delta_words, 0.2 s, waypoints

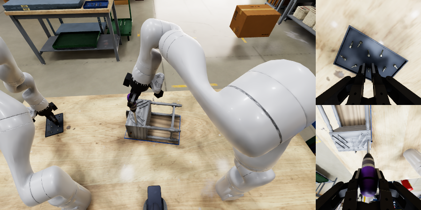R -106 495 435, -36 93 8, -19 0 -98, 33. L -613 793 525, 0 100 0, -78 0 63, 12. Camera 821, 0 77 63, 100 0 0

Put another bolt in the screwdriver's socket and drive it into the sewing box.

R down 4 away 1 close 11 L down 1 open 1
